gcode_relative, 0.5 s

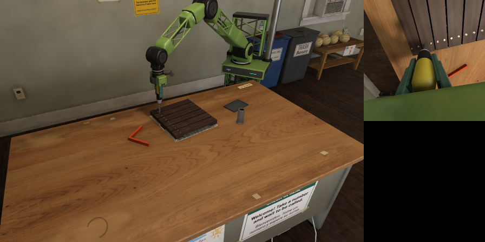R 1023 -231 168, -1 -1 -100, 51 86 -1, 33. Base. Camera 2145 478 876, -74 -37 -56, -44 90 -1

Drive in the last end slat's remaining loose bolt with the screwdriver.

G91 G1 X0.3 Y0.9 Z-0.9 A0.0 B0.0 C0.0 S0.3
